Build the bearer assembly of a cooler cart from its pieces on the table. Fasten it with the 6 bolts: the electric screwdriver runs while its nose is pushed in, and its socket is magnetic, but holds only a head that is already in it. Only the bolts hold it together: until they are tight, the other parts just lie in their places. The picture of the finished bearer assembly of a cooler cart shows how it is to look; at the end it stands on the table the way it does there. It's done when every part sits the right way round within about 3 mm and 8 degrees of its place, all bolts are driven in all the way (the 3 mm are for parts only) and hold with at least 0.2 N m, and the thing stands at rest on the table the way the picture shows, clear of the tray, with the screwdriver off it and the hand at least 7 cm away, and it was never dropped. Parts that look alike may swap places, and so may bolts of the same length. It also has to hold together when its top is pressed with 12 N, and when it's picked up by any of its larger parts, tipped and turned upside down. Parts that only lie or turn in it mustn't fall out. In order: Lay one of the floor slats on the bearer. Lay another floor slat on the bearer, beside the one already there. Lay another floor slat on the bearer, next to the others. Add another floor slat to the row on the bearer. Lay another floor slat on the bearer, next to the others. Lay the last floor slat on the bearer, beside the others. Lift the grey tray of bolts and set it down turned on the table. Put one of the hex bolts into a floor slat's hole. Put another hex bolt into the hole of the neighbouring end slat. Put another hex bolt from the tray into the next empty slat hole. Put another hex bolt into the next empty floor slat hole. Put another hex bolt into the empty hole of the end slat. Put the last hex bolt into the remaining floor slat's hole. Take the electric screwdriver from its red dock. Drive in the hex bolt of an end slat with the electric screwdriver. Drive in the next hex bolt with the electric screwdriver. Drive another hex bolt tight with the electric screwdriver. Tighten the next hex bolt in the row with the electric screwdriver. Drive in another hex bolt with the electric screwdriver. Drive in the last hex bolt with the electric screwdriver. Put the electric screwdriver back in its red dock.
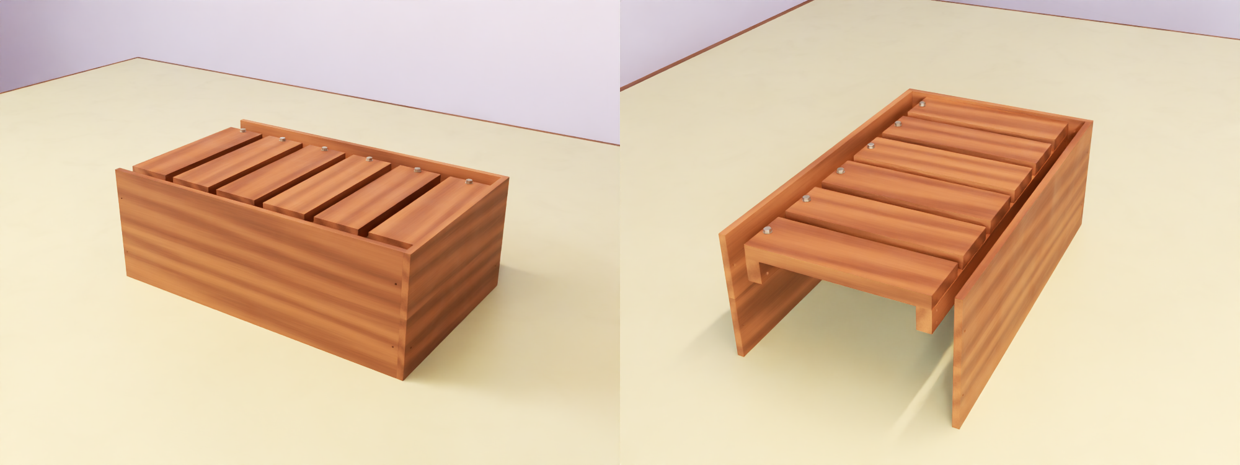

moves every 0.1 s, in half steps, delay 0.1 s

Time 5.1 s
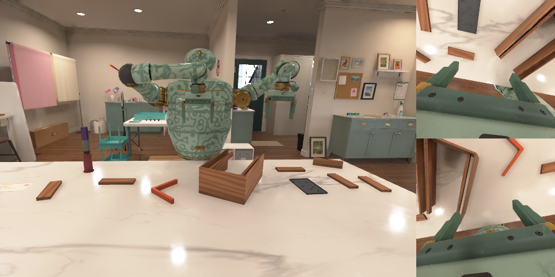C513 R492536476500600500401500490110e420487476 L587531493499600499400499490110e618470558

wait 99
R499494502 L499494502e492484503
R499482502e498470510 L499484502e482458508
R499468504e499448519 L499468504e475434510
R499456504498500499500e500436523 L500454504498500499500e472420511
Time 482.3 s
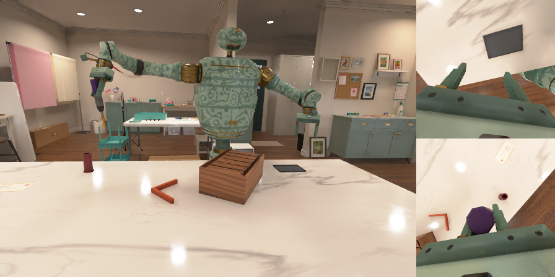C513 R373514485475593472421497561030e399471571 L637560526498600500408499538080e661513593

R427566528490530509500
R432568525491528507500e502526516
R440564522490524505500
R450556517492520505500
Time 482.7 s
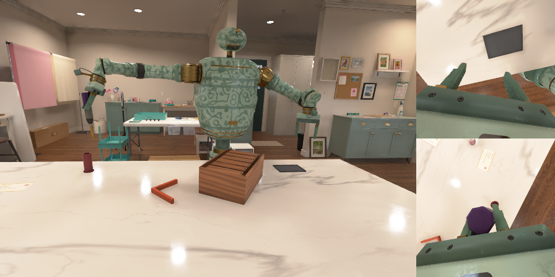C513 R358529490465589472435499576030e399476575 L637560526498600500408499538080e661513593

R461546513494514504500
R476534508497510503500
R490522505
R497510501
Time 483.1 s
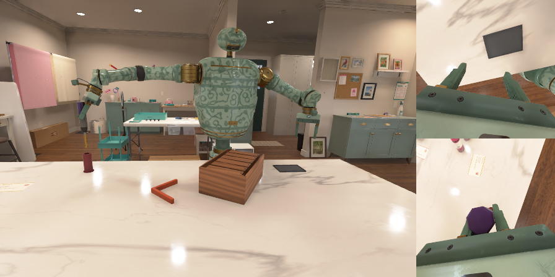C513 R352538492461588472442500581030e399478574 L637559526498600500408499538080e661513593

R500502500
hold
hold
hold
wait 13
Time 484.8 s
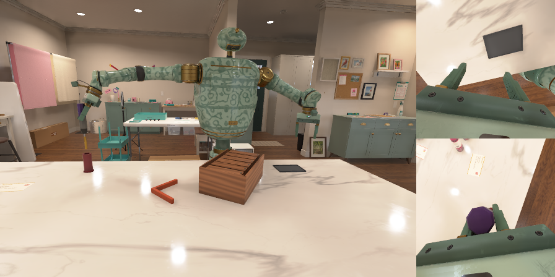C513 R352538492461588472441499581030e399478574 L637560526498600500408499538080e661513593

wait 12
R502500501
R502506501
R502520501e500512500
R501536503
R500550500
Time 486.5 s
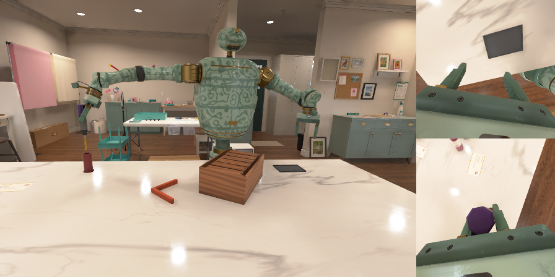C513 R352542492461588472442500581030e399480574 L637559526498600500408499538080e660513593

R502560501
R502560501e500520489
R501560503
R502554501
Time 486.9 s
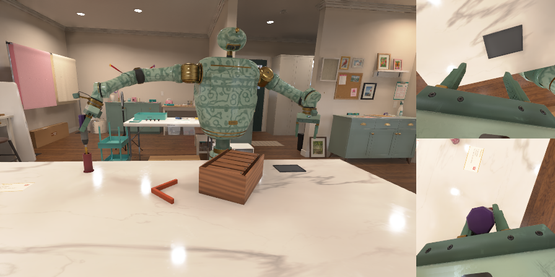C513 R352555492460588472442499581030e399484571 L637560526498600500408499538080e661513593

R502542501
R501530503
R501520503
R501514503
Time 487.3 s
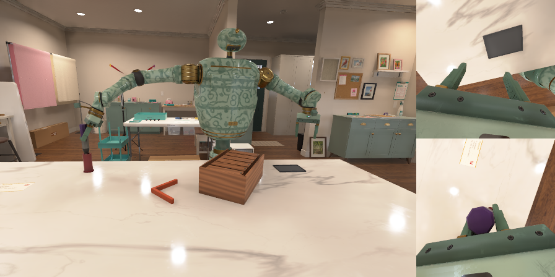C513 R352564492461588472441499581030e398485568 L637559526498600500408499538080e661513593

R502508501
hold
R500500500
R500498500497500501500
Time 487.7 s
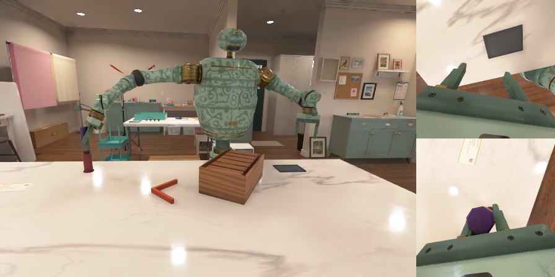C513 R352566492461588472441499581030e398485567 L637560526498600500408499538080e661513593

hold
hold
R498500499500500500540
hold
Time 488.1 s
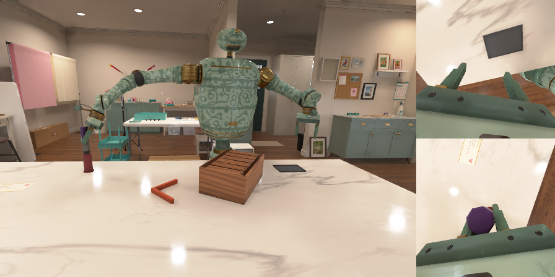C513 R352566492461587472442500581030e398485567 L637560526498600500408499538080e661513593

hold
hold
R501500503
R508496507
